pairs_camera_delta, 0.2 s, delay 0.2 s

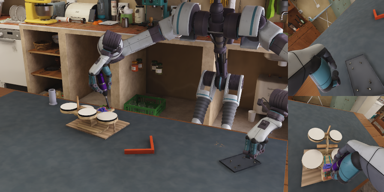R -207 -40 1737, 24 90 37, -90 34 -25, 25, tips 22 36 153, 33 80 154, 9 82 154. L 440 244 1341, -1 93 37, 78 -23 58, 0, tips 24 -44 134, 27 -72 136, 9 -54 93. Base. Camera 1547, 0 -93 -37

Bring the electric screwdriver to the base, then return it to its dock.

R: position x=+0 y=+0 z=+0 rotation rx=+0.1 ry=+0.0 rz=-0.1 grip=-15 thumb thumb_x=+3 thumb_y=+27 thumb_z=-9 index index_x=-2 index_y=-13 index_z=-4 middle middle_x=-1 middle_y=-13 middle_z=-5 | L: position x=+1 y=+0 z=+0 thumb thumb_x=+0 thumb_y=+0 thumb_z=+0 middle middle_x=+0 middle_y=+0 middle_z=+0 | base forward=+0 left=+0 turn_left=+0.0
